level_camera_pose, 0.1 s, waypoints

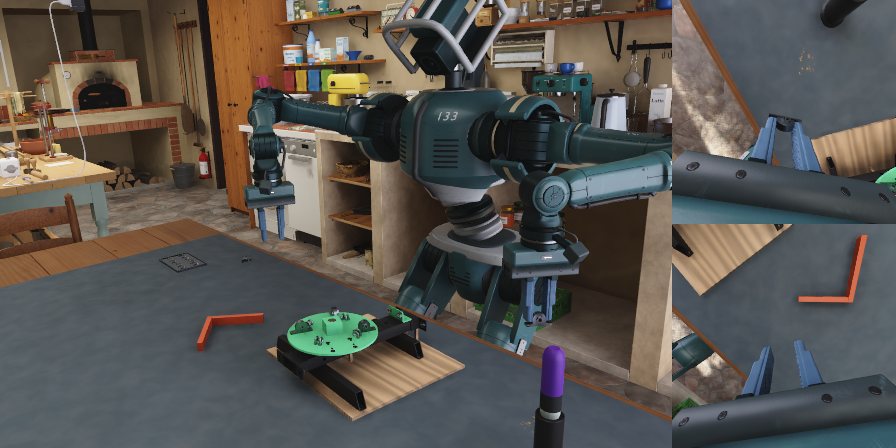R -167 385 1272, 1 100 0, -96 1 -28, 29. L 320 424 877, 0 100 -1, -100 0 -7, 21. Base. Camera 584, -1 28 96, 100 5 0
R458596568501600500404501472029 L580606469500600499400500493021 B500500500

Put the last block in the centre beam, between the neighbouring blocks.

R458596568501600500404501471029 L580606469500600499400500493000 B500466500
